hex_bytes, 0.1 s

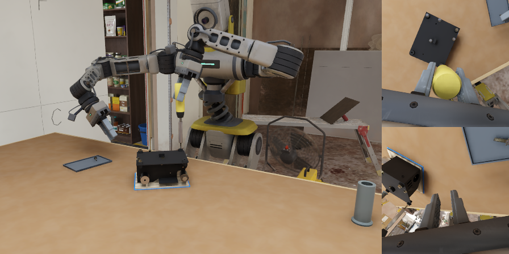R -290 311 1172, 57 79 -23, -47 54 69, 20. L -41 153 1068, -32 94 -12, -34 0 94, 34. Base. Camera 418, 0 23 97, 100 0 0

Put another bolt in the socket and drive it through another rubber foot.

8368307F477486E9EAD28800800800800800800C76800800800
